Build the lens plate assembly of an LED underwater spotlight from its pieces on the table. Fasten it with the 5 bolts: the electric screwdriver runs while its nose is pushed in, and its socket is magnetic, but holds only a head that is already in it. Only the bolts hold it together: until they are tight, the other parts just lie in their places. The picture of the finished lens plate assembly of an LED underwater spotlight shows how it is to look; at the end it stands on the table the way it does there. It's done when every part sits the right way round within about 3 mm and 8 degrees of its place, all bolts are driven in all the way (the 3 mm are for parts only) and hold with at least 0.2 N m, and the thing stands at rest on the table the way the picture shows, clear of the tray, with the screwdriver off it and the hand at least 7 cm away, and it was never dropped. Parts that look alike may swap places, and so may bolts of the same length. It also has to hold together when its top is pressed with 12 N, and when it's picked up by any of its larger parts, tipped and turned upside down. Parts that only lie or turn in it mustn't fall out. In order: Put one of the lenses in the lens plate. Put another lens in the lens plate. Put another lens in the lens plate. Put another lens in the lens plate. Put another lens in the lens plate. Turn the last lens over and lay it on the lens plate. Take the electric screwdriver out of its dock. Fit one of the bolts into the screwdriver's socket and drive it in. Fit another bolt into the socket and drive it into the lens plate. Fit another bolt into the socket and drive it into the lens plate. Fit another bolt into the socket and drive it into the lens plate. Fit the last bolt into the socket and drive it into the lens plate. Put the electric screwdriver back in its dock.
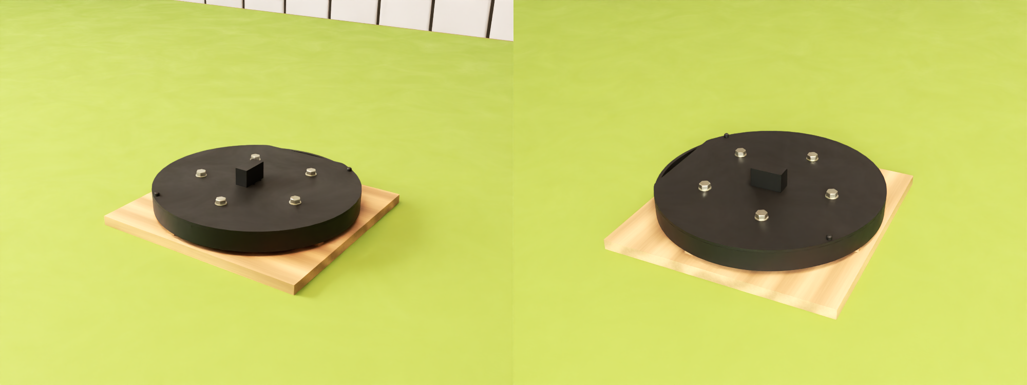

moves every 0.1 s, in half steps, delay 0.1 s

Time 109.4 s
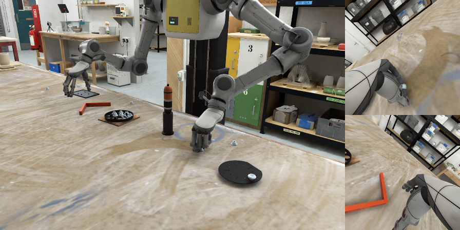C521 R384598585500600501444501417103t509490633i525612635m507613635r489613631e445580669 L525615465499600499559501581005t517464622i518432623m507453578r490456570e616532519

Lm500500497r500500497
Lt500497499m500500497r500500497
Lt500497499m500500497r500500497
Lt500497499m500500497r500499497
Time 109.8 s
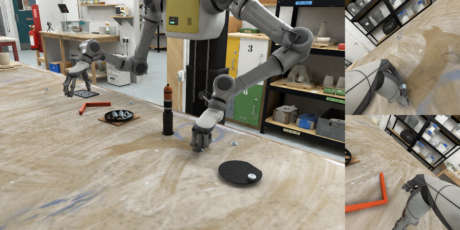C521 R384598585500600501444501417103t509490633i525612635m507613635r489613631e445580669 L525615465499600499559501581004t517463622i518432623m507453574r490456566e616532519

Lt500497499m500499498
Lt500497499
Lr500499499
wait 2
Lt500497500
Lt500497500
Lt500497500
Lt500498499
Lt500498499
Lt500498499
Lt500498499
Lt500497500
Lt499497500
Lt499497500
Lt499498499
Lt499498499
Lt499498499
Lt499498499
Lt499498499
Lt499498500
Lt499497500
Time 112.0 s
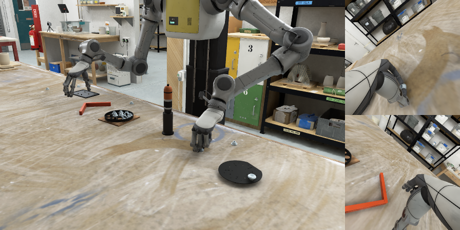C521 R384598585500600501444501417103t509490633i525612635m507613635r489613631e445580669 L525615465499600499559501581004t518463622i518432623m507452572r489455564e616532519

Lt499497500
Lt499498499
Lt499498499i501504499
Lt499498499
Lt499498499
Lt499497500
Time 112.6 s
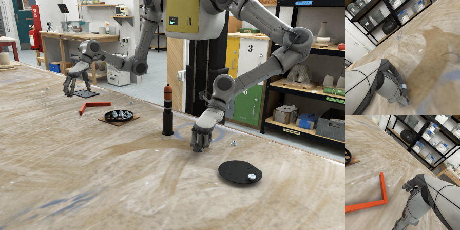C521 R384598585500600501444501417103t509490633i525612635m507613635r489613631e445580669 L525615465499600499559501581005t517463621i519432623m507452572r489455564e616532519

Lt499497500
Lt499497500
Lt499498499
Lt499498499
Lt499498499
Lt499497500
L503500503t499498500i500503500
L503490503t499498500i500502500
L500476504t499498499
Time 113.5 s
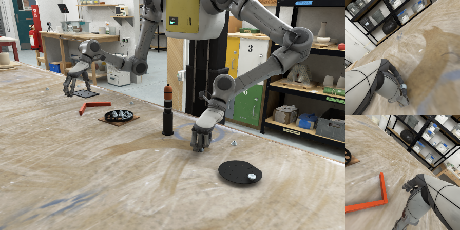C521 R384598585500600501444501417103t509490633i525612635m507613635r489613631e445580669 L525615465499600500559501581004t517463622i518433623m507452572r489455564e616531518

L496458505t499497499i500503499r500501501
L484450508507498499500t499497499m500500501
L459452515518494499500t499497499e471466460
L436462523528490496500t499497499
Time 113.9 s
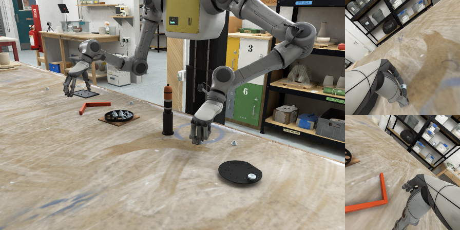C521 R384598585499600501444501417103t509490633i525612635m507613635r489613631e445580669 L521606467499600505557496582004t517463622i518433623m507452573r490456564e615525514

L422468526532488496500t499497499
L417472526535486495500t499497499
L417470528535486495500t499497499
L417468528535486495500t499497499
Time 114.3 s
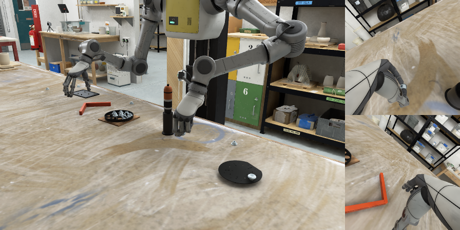C521 R384598585500600501444501417103t509490633i525612635m507613635r489613631e445580669 L505600473501596529548474584004t517463622i518433623m507452573r490456565e601525505

L415470527535488495500t499497499r500500501
L414472529535488495500t499498499
L413474533534488497500t499498499
L414478540527494498500t499498499
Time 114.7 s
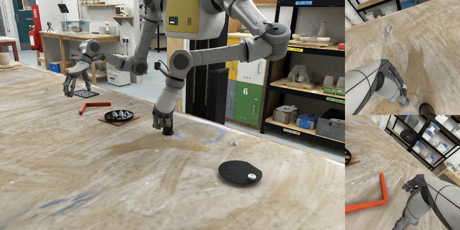C521 R384598585500600501444501417103t509490633i525612635m507613635r489613631e445580669 L487595480499585552540452578004t517463622i518433623m507452573r489456565e583527499

L423486550512508503500t499497499e433512489
L432494558499520508500t499497500
L446500562490526513500t499497500
L453504561485530515500t499498499
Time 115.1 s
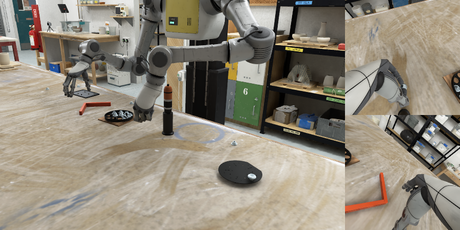C521 R384598585500600501444501417103t509490633i525612635m507613635r489613631e445580669 L472593491502584555550452572004t517463622i518433623m507452573r489456565e573531498

L455508561483532515500t499497499i501503499
L455508561483532515500t499497499
L455508561483530515500t499497499
L456508559483530515500t499497499
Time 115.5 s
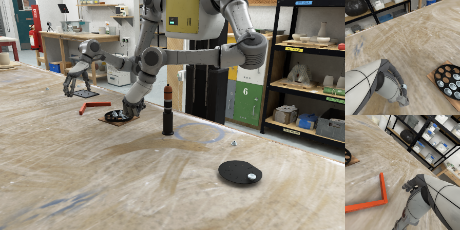C521 R384598585500600501444501417103t509490633i525612635m507613635r489613631e445580669 L462595503504590543570467563004t517463622i519433623m507452573r489456565e568536501

L455510561483530515500t499497499
L454510559483530515500t499497499
L454512559485530515500t499497499
L456512558485530515500t499497499
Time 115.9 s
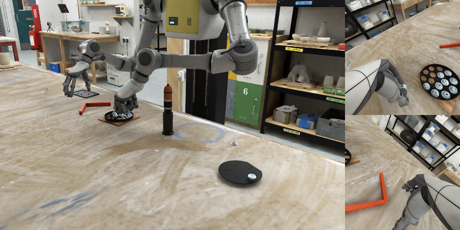C521 R384598585500600501444501417103t509490633i525612635m507613635r489613631e445580669 L452598514503595531585481549003t518462622i519433623m507452573r489456565e562542504

L460510555486530514500t500497499e471516512
R502498501 L463508552486528514500
L467506549486526514500
L470508546486524512500
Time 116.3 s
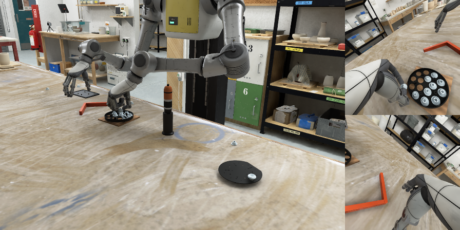C521 R384598585500600501444501417103t509490633i525612635m507613635r489613631e445580669 L444600525500598520595494531003t518462622i519434623m507452573r489456565e556546507

L471508542489520511500
L472510536492518510500
L477518529493514506500
L479522524494510504500
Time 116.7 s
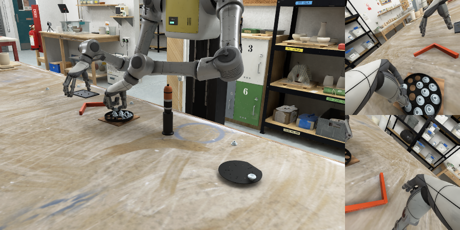C521 R384598585500600501444501417103t509490633i525612635m507613635r489613631e445580669 L437603532496599513598501518003t518462622i519434623m507452573r489456565e551549510

L487526516
L491524511
L495518507
L498510506
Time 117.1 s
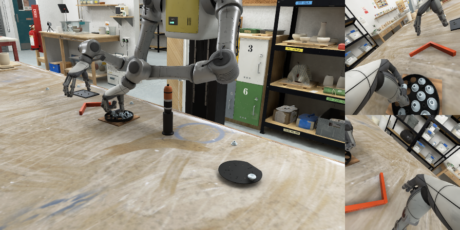C521 R384598585500600501444501417103t509490633i525612635m507613635r489613631e445580669 L435608535496599512599502516003t518462622i519434623m507452573r489456565e548552513

L500504504
L501500503
hold
hold
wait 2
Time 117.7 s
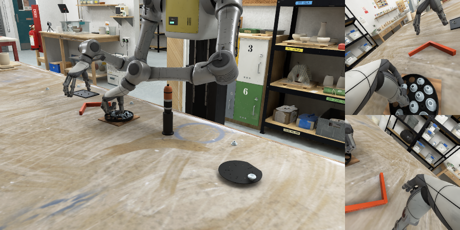C521 R384598585500600501444501417103t509490633i525612635m507613635r489613631e445580669 L435609535496599512599502517003t518462622i519434623m507452573r489456565e548553514

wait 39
L502498501499500502500
L504500500500500506500
L506504500498500510500
L508508501496500509500
L507508503496500509500
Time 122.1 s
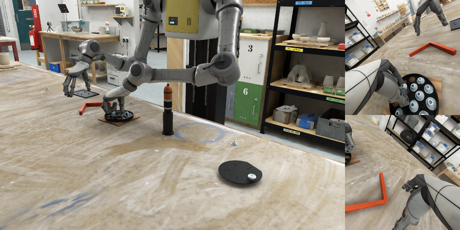C521 R384598585500600501444501417103t509490633i525612635m507613635r489613631e445580669 L435610535490599510598508516003t518462622i519434623m507452573r489456565e551555515

L506506502497500507500
L506506502
L504504502501500503500
hold
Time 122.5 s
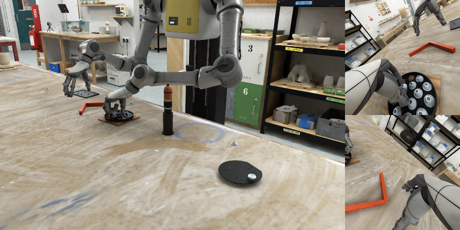C521 R384598585500600501444501417103t509490633i525612635m507613635r489613631e445580669 L436611535487599509598511516003t518462622i519434623m507452573r489456565e554557517

L502500501499500502500
L502500501
hold
hold
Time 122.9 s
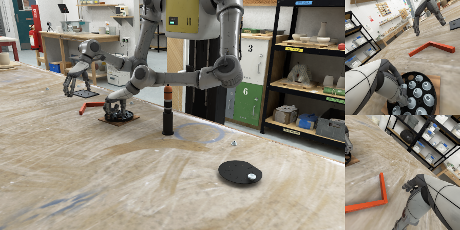C521 R384598585500600501444501417103t509490633i525612635m507613635r489613631e445580669 L436611535486599509598512516003t518462622i519434623m507452573r489456565e554557518

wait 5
Lt500498499
Lt500499500i500501500
Lt500501500i500499500
hold
Lt500502500i500498500
hold
